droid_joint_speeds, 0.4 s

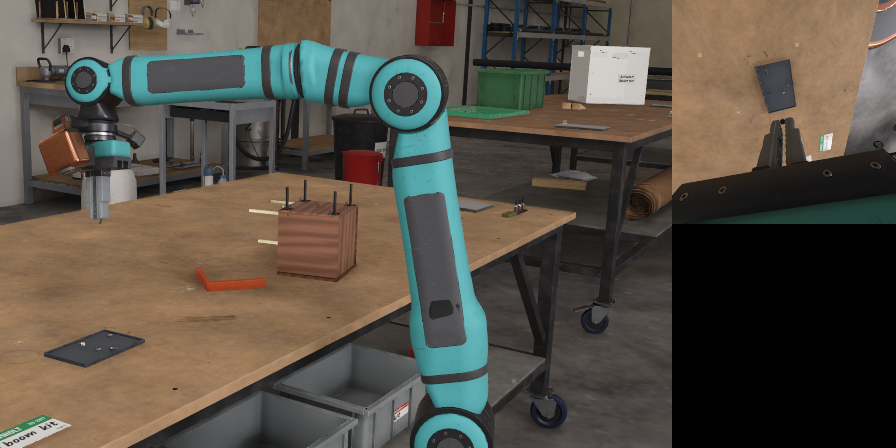R joints -21 6 90 12 90 -75, 636 269 236, -17 16 -97, -98 -11 15, 6. Base. Camera -501 1337 555, 51 -83 -21, -85 -53 3

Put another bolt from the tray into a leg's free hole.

[0.16, -0.15, -0.09, -0.36, 0.06, 0.89, 1.00, 0.000, 0.000, 0.000]
